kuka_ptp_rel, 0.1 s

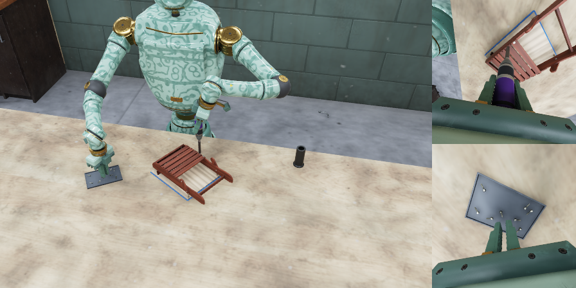R joints 62 17 -52 57 83 -110 -7, 590 -191 39, 0 -1 -100, -95 32 0, 9. L joints 69 54 -61 122 117 -102 10, 418 170 212, 4 -34 -94, 100 8 1, 32. Torso joints 314. Base. Camera 1659 533 1214, -74 -17 -65, -22 98 0

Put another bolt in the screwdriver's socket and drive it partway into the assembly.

R: PTP_REL {A1 -0.03, A2 0.04, A3 0.00, A4 0.08, A5 0.02, A6 -0.02, A7 0.04}
R: GRIP(9.7)
L: PTP_REL {A1 0.08, A2 0.01, A3 0.00, A4 0.05, A5 0.08, A6 -0.05, A7 0.09}
L: GRIP(0.5)
